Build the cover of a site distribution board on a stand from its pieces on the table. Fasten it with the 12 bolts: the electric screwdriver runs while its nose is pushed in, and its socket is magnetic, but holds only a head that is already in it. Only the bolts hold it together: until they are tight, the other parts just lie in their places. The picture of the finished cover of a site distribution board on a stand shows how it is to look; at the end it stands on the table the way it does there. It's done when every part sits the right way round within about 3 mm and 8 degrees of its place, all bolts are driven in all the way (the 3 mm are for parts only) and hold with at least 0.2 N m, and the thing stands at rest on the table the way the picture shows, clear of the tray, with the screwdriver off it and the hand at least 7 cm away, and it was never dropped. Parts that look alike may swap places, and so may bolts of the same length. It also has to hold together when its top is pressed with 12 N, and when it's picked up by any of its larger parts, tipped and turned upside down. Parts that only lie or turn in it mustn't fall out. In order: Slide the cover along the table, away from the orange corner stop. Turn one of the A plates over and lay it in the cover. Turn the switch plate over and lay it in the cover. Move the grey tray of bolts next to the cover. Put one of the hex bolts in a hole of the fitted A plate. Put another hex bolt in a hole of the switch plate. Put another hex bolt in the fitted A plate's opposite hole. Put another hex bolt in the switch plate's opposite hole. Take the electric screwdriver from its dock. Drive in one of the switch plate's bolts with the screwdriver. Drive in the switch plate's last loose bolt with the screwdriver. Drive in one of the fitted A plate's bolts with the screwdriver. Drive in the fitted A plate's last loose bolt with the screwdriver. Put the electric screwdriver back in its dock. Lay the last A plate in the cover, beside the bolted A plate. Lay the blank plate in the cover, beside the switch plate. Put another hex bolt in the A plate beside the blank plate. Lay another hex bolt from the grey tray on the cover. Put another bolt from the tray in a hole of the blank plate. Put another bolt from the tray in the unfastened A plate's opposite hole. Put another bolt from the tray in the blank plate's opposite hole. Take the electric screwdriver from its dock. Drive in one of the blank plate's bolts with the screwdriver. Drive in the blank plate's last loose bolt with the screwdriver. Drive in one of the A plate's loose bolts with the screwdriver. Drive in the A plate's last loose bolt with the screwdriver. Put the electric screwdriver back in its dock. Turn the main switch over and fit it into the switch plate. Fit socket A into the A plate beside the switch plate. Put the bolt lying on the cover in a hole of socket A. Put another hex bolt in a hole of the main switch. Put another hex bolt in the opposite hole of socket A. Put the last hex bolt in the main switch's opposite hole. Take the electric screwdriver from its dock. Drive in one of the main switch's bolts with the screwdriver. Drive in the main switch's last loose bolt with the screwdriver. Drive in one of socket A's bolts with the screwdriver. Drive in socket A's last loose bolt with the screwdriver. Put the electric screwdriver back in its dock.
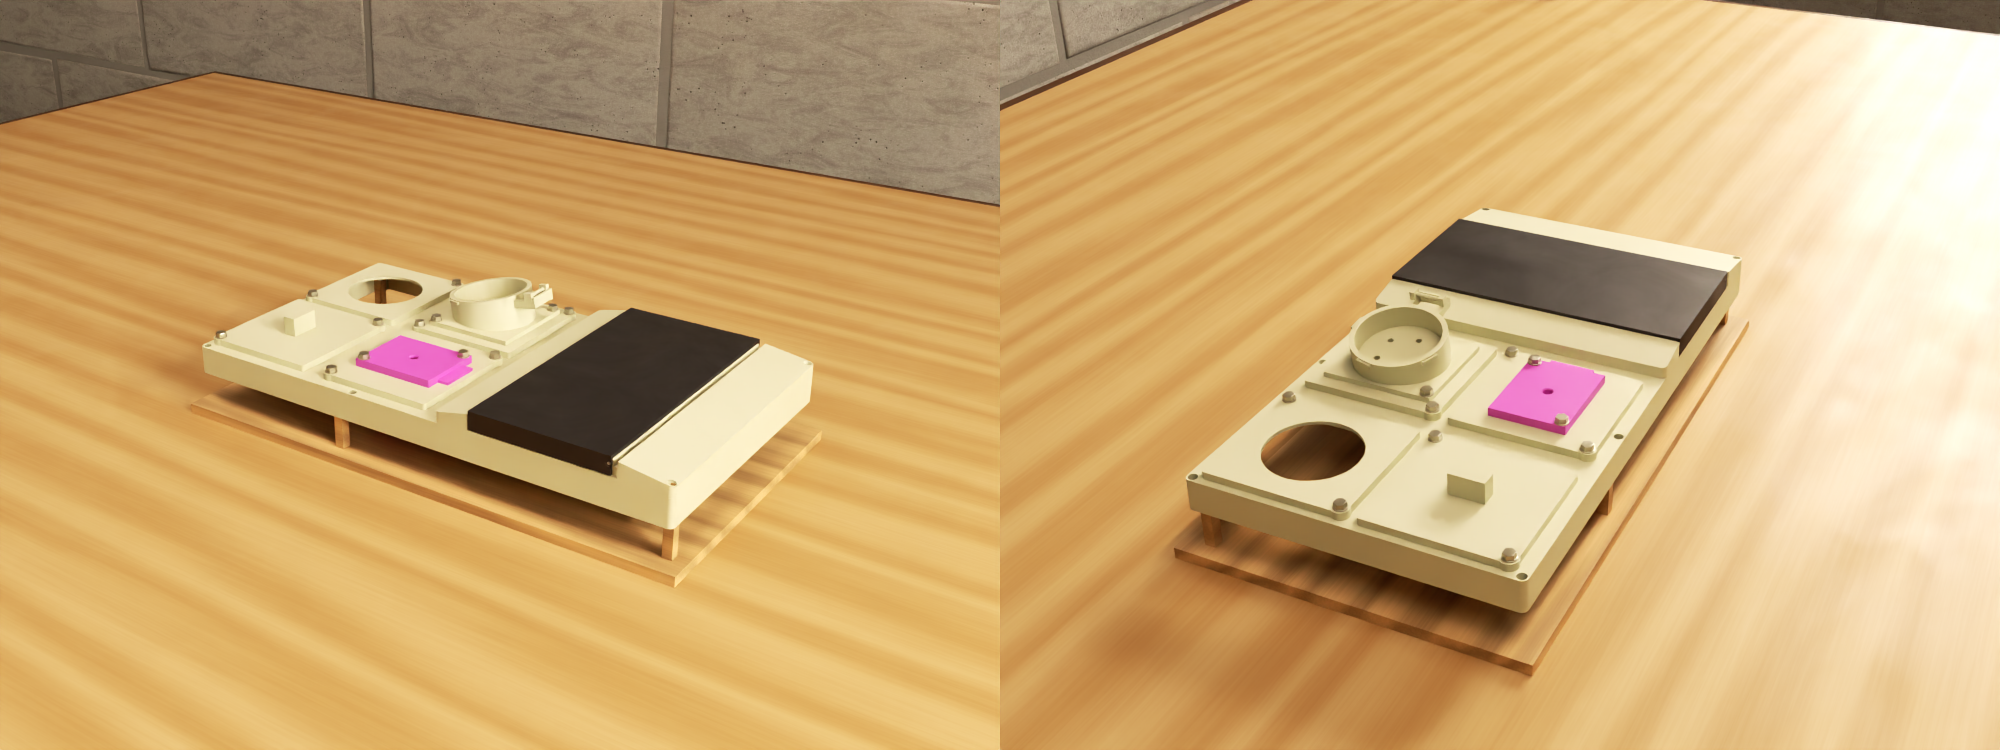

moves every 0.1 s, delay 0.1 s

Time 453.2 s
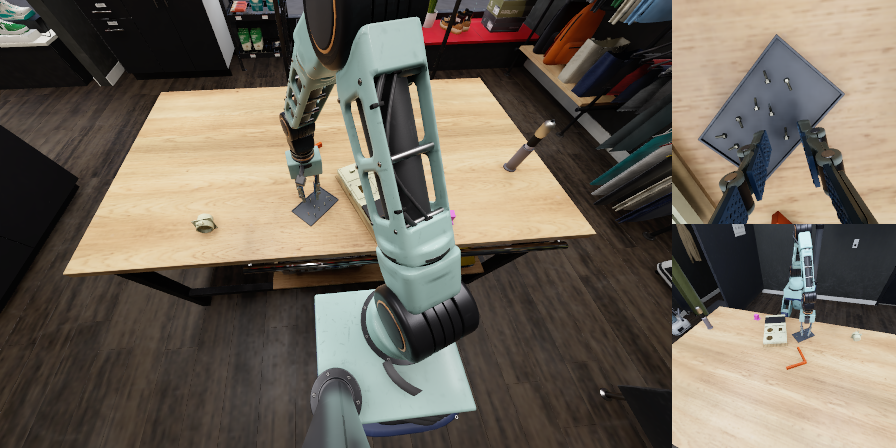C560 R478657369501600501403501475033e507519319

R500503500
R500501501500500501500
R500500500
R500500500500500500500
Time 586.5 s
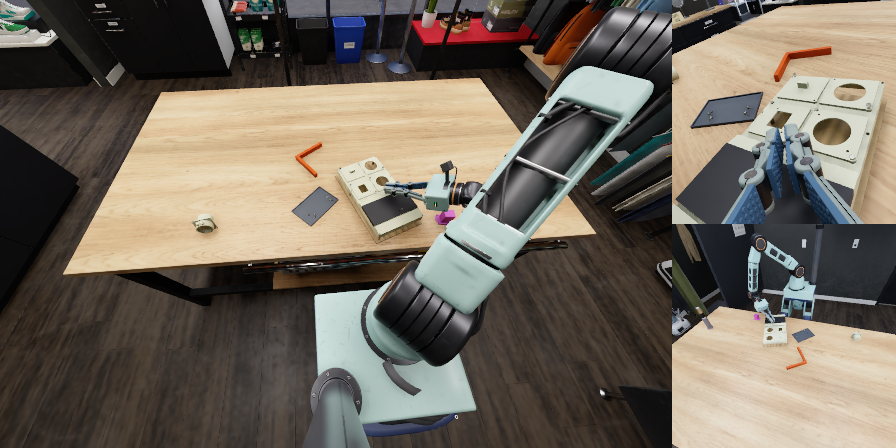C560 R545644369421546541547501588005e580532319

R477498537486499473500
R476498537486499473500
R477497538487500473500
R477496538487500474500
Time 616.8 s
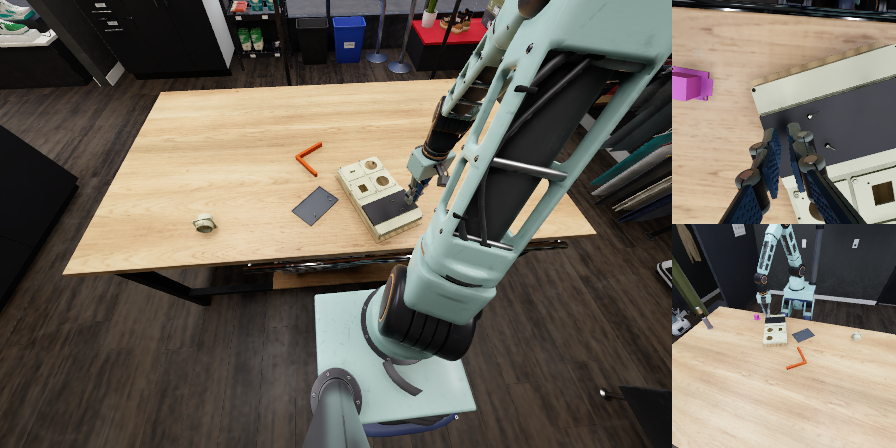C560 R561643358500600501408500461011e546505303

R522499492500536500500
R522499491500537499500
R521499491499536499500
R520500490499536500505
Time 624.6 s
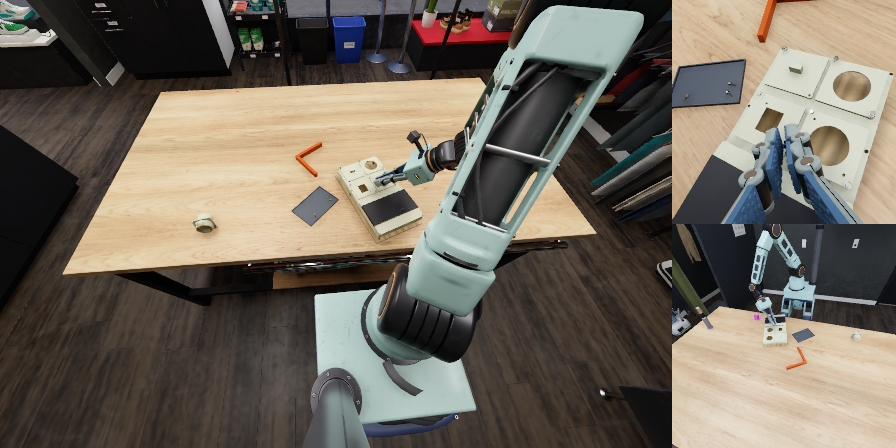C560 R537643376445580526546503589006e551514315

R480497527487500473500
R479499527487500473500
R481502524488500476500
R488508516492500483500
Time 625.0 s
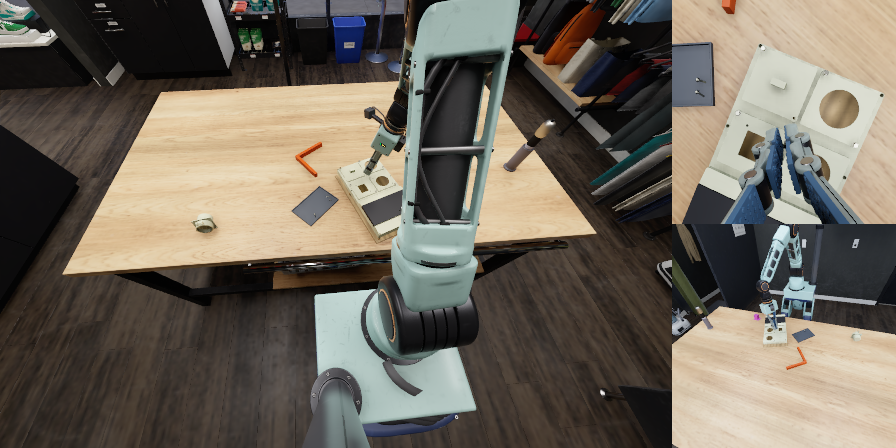C560 R530642387478597510546502589006e524514318

R495512508495500490500
R499510501
R499507499
hold
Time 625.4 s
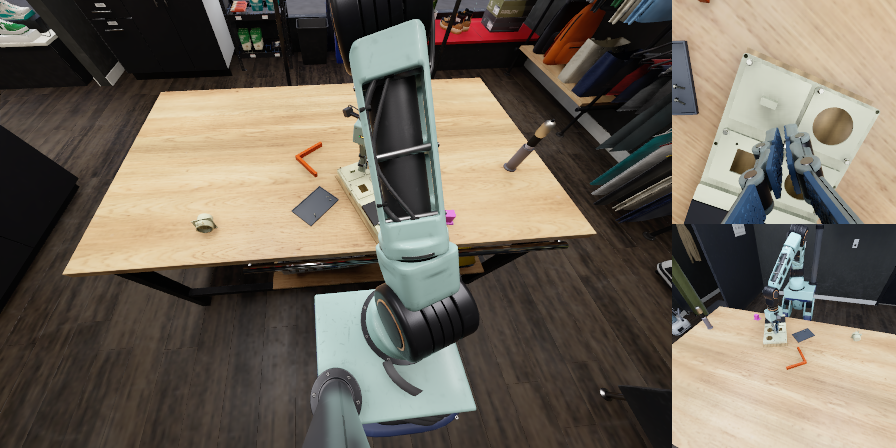C560 R525645393500600499546501589006e512522324

hold
hold
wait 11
R501501500
R501503500
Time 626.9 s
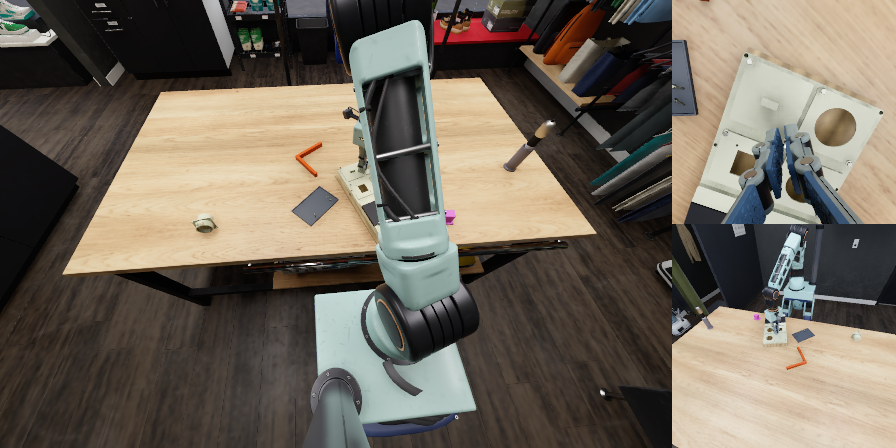C560 R525646393500600499546501589006e512522324

R501504500
R500504500
R500504500
R500503500
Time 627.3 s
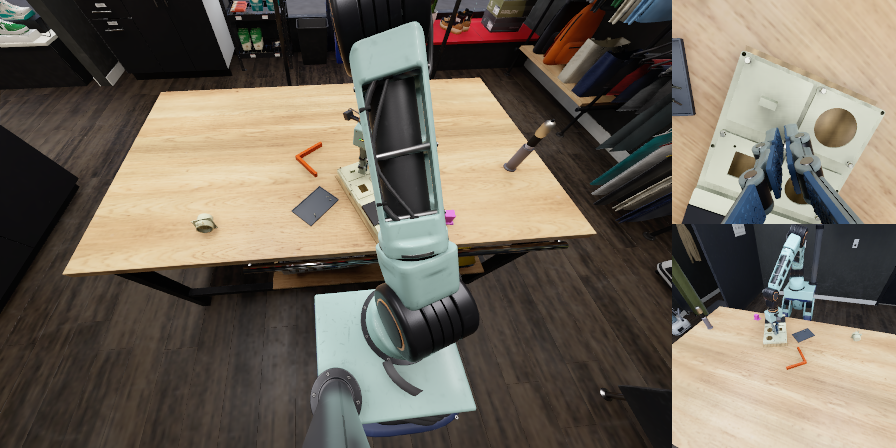C560 R526647393500600499546501589006e512523325

R500502500
R500502500
R499503500
R500500500
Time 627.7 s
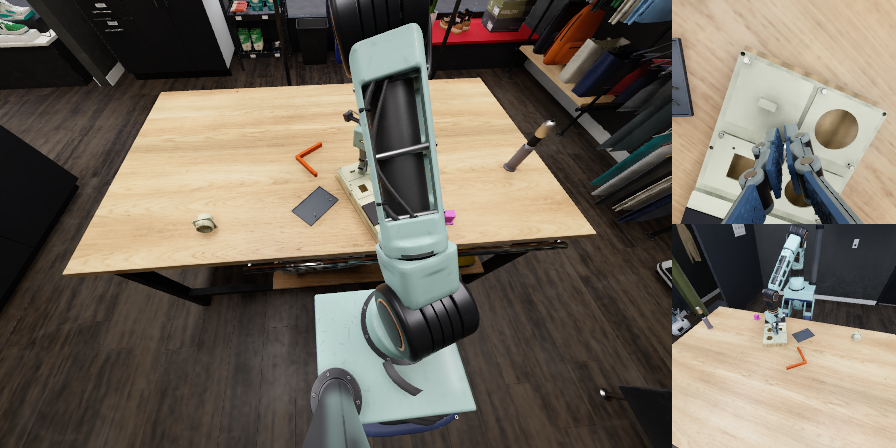C560 R526648393500600499546501589006e512523325

hold
hold
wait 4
R499501500
R499501501
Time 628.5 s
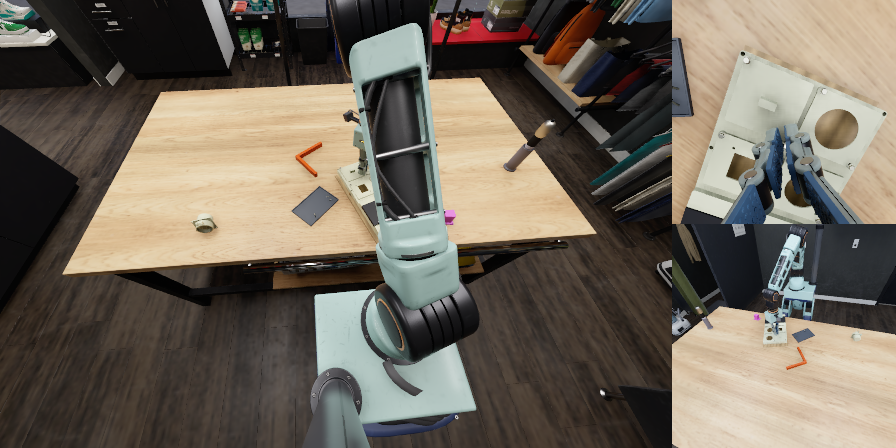C560 R526648393500600499546501589006e512523325

R499502501
hold
R499502500
R499502499
hold
R500502498500501500500
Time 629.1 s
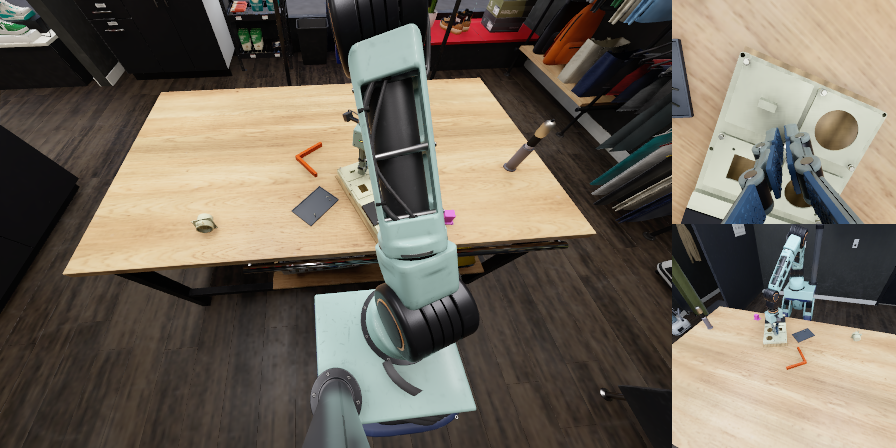C560 R525648393500600499546501589006e511523325

R501502499
hold
R501501500
R501502501
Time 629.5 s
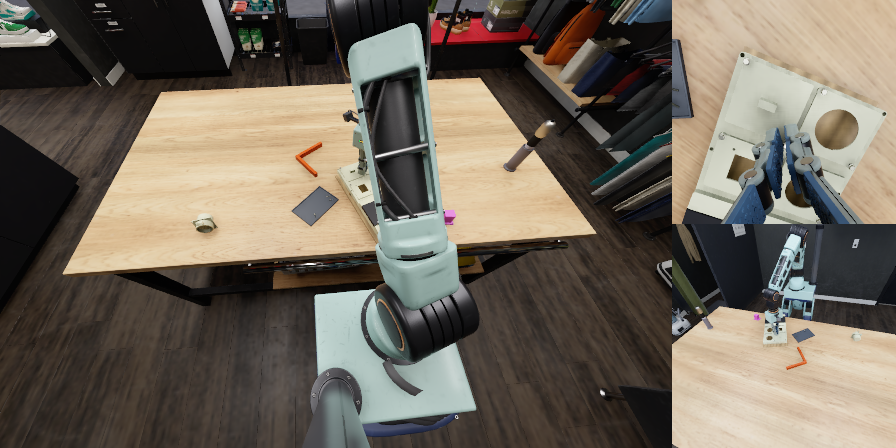C560 R525648393500600499547501588006e511523325

hold
R500502501
R500501500
hold
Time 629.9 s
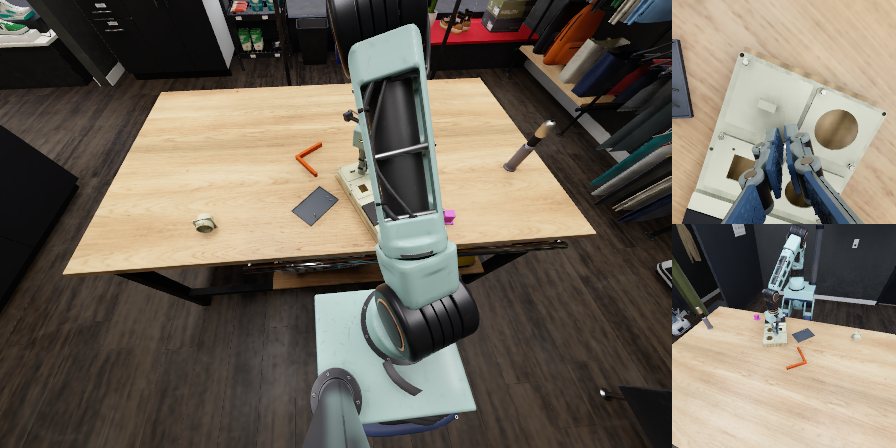C560 R525648393500600499547501588006e511523326

R500502500
hold
hold
hold
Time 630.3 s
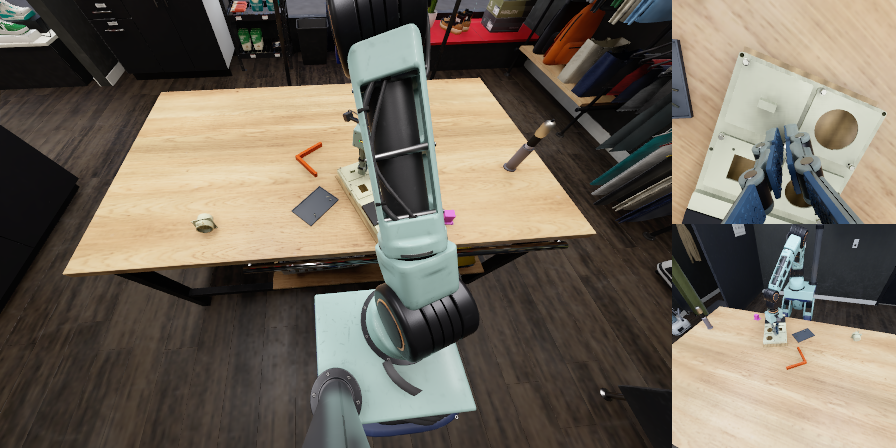C560 R525648393501600499547501588006e511523325

hold
R500501500
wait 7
R500502501
R499502501
R498502500
R498501499
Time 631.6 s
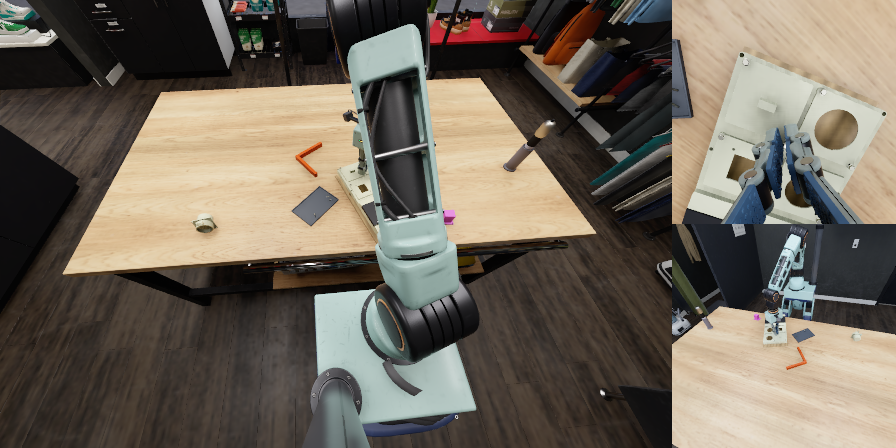C560 R525648393501600499547501588006e511523326

hold
R500502498
R501502498
R502502498
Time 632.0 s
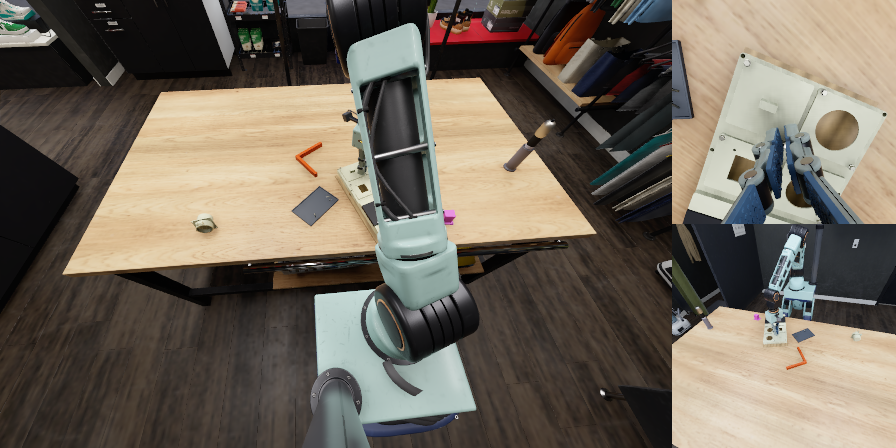C560 R525648393501600499547500588006e511523325

R503502500
R503502501
R502502502
R500502502
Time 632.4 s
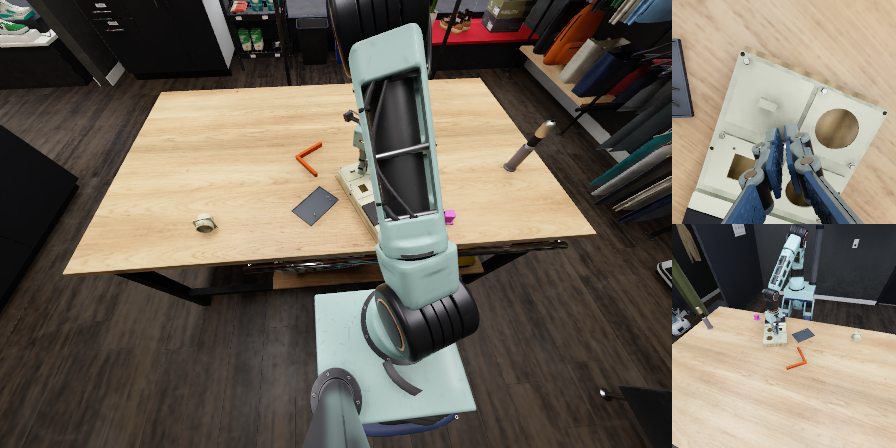C560 R526648393500600499547501588006e512523325

R499501502
R499501501
R500502499
hold
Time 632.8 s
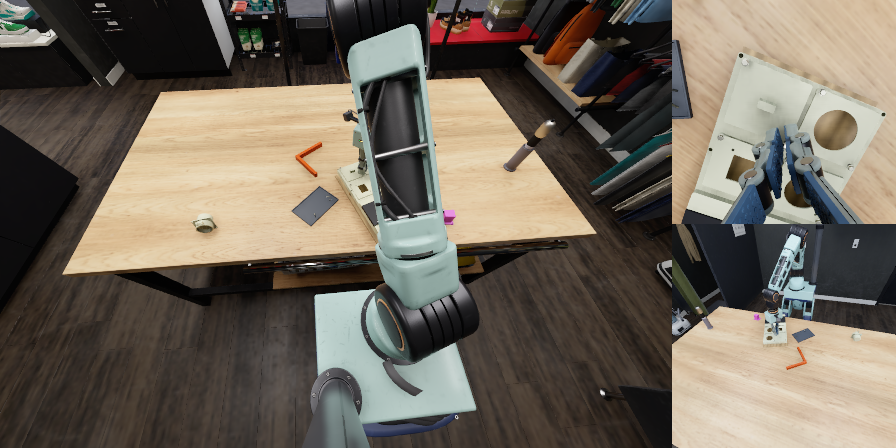C560 R525648393501600499547501588006e511523325

hold
R500501500
hold
R500502500
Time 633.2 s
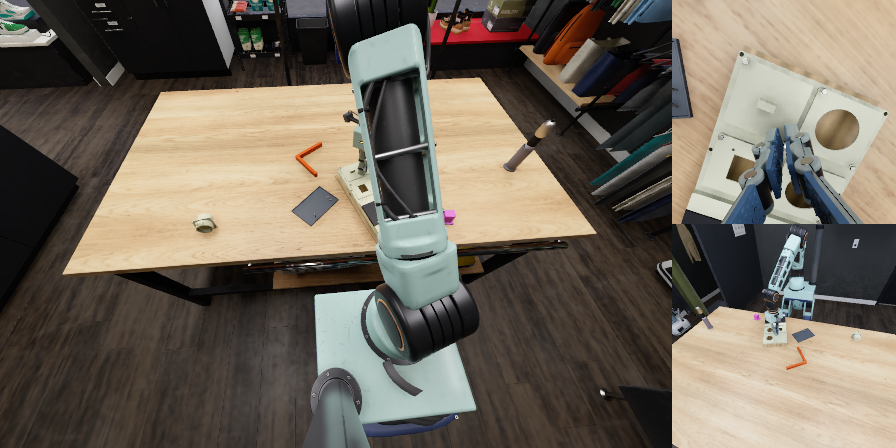C560 R526649393500600499547501588006e511523325

R500502500
hold
hold
hold
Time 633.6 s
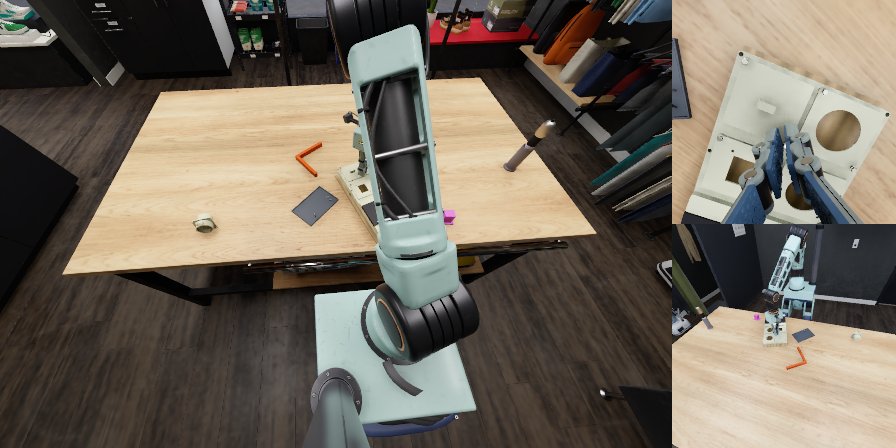C560 R526650393500600499547501588006e511524326

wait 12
R500500501
hold
hold
hold
R500500501
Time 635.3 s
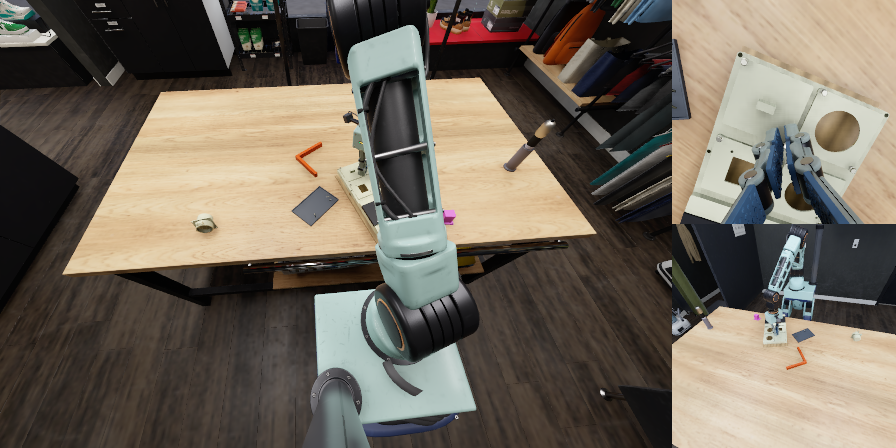C560 R526650393500600499547501588006e511524326

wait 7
R500501500
R500502500
R500502500
R500500500
hold
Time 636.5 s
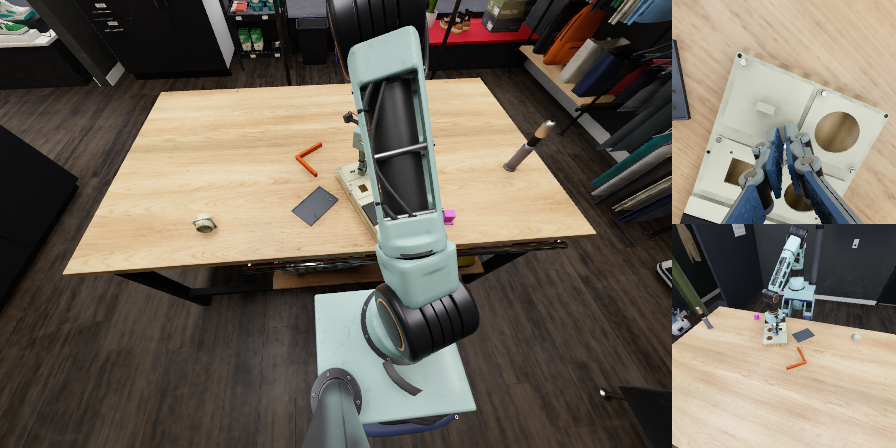C560 R526650393500600499547501588006e511524326

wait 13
R500500501
hold
R500500500
hold
